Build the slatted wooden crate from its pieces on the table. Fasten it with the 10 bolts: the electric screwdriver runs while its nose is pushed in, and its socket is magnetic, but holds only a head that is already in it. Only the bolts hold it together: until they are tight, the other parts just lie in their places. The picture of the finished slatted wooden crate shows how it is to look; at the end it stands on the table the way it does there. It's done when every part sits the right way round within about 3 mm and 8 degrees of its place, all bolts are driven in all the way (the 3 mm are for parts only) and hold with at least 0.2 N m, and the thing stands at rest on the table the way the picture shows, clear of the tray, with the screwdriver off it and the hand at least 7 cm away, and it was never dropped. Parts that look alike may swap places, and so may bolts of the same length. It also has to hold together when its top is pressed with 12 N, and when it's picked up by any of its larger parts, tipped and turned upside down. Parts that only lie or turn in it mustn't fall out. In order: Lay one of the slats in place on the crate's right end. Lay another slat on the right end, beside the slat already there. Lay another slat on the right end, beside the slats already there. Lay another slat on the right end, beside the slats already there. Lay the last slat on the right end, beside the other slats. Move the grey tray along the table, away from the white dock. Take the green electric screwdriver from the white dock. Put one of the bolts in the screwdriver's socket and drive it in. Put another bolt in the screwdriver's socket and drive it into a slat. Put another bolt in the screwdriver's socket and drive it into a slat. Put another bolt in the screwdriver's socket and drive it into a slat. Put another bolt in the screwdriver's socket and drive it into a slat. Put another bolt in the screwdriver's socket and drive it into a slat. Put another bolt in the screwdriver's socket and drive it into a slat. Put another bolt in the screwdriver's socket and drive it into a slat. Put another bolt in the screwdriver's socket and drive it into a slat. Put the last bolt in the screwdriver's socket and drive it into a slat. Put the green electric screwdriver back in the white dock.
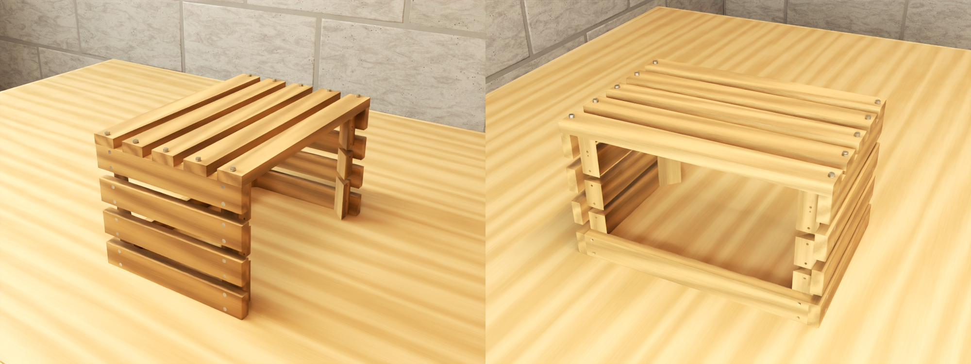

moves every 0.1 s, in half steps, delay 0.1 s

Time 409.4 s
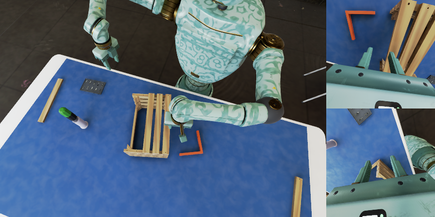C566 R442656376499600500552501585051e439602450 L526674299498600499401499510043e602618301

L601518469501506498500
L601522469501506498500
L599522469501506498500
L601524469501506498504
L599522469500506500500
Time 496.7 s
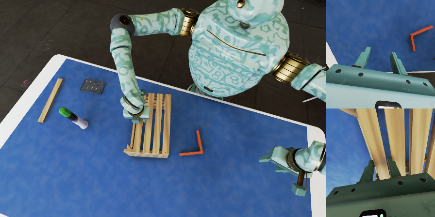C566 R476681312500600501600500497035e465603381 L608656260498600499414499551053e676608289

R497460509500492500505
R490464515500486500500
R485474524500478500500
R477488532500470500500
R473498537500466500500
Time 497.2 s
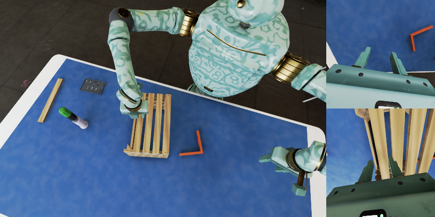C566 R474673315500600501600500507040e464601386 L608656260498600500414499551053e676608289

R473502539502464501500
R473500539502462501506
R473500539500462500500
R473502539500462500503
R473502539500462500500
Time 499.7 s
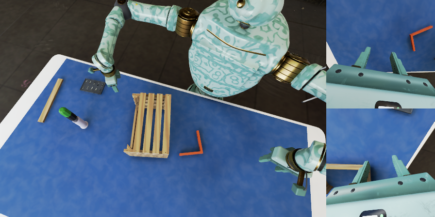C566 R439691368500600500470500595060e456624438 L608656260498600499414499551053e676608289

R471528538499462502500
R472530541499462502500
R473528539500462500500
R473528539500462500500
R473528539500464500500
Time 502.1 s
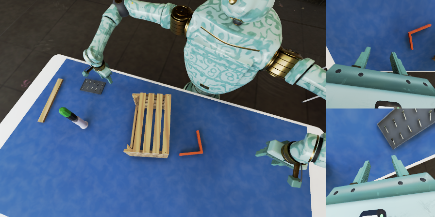C566 R417705388500600500416501555057e448627447 L605656268498600500412499547053e672608300

B496464519
B496459521
B496456523
B495453525
B494451526
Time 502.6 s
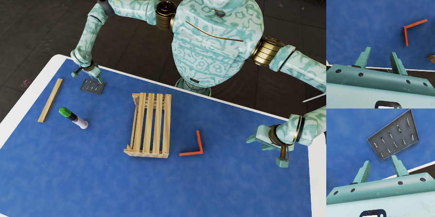C566 R401705387501600500412501548057e427627449 L598656283498600499408499540053e662608320

B494449527
B495446528
B495445529
B494443530
B494443530
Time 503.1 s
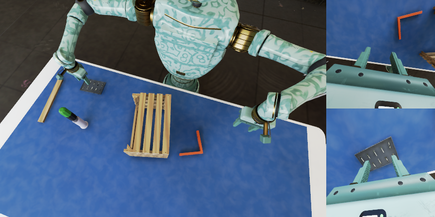C566 R380705384501600500408501538057e399627448 L587656301499600499405499530053e647608345

B494443530
B494443530
B494442531
B494444529
B495446528
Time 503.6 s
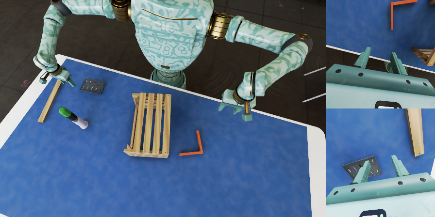C566 R358705378501600500404501528057e370627444 L573656319499600499402499519053e628608369

B495448527
B495450527
B495453525
B495456523
B495460521
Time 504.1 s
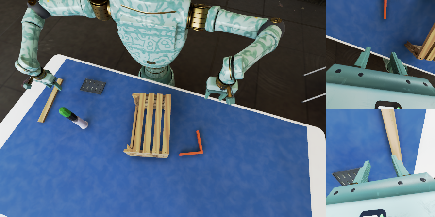C566 R342705372501600500402501519057e351627439 L561656332499600499401499511053e613608385

B496463520
B497467518
B497471515
B497476512
B497480510
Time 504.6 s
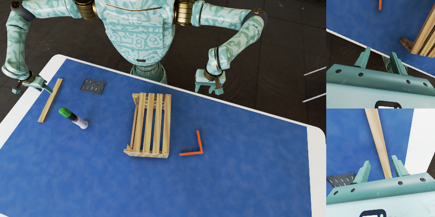C566 R329706366501600500401501512057e331627433 L551656342499600499400499503053e597608400

B498486508
B499490506
hold
hold
hold
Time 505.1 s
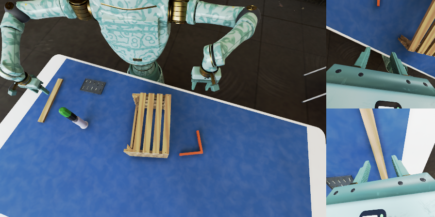C566 R326705364501600500401501510057e327627431 L548656344499600499400499502053e593608403

hold
hold
hold
hold
hold
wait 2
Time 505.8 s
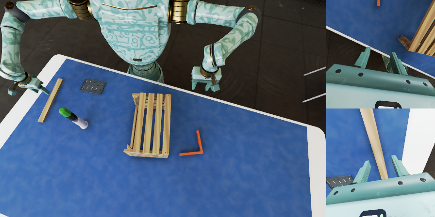C566 R327705364501600500401501510057e327627431 L549656344499600499400499502053e593608403

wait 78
R503502499
R507506494
R508512490
R511520489
R509522493
R505520498
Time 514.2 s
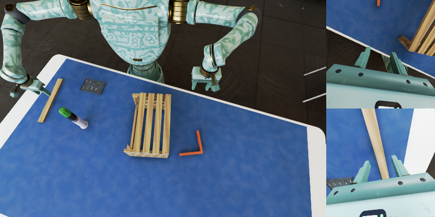C566 R328709362501600500401501511057e328628428 L549656344499600499400499502053e593608403

R500512500
R500504500
R500500500
hold
hold
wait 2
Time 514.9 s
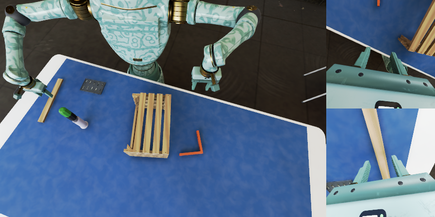C566 R329711362501600500401501510057e328629427 L549656344499600499400499502053e593608403

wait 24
R500506500
R500520500
R500532500
R500540500
R499540502
R499532502
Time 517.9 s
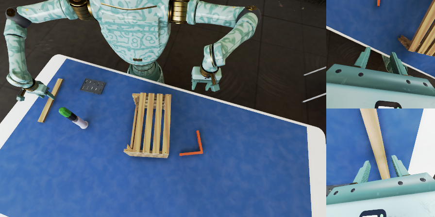C566 R329719362501600500401501511057e329631424 L549656344499600499400499502053e593608403

R500522500
R502514501
R502508501
hold
hold
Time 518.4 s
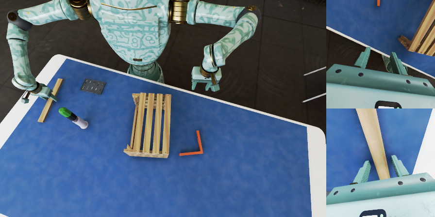C566 R329724362501600500401501511057e329632422 L549656344499600499400499502053e593608403

R499498502500500500460
R499498502500500500460
R500500500500500500463
R500500500
hold
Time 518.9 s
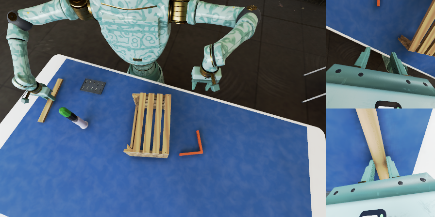C566 R329724362501600500401501511030e329632422 L549656344499600499400499502053e593608403

hold
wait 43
R500496500 L492500504501500503500
R499490502 L480500508502500505500
R502478501 L462502516505498510500
R509464499499500497500 L439502526509496516500
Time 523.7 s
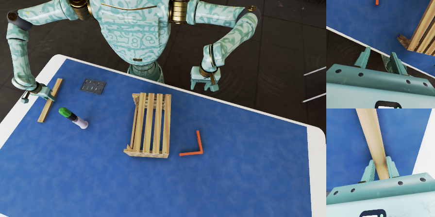C566 R329723362501600500401501511030e329632423 L547656345497600500400497502053e593608402

R520452499498502493500 L420502532513496522500
R534442495498504489500 L406502535514496525500
R547436494499506485500 L401504538516496527500
R563430491499506480500 L400504540515496529500
R572426490496506475500 L402502538515494529500
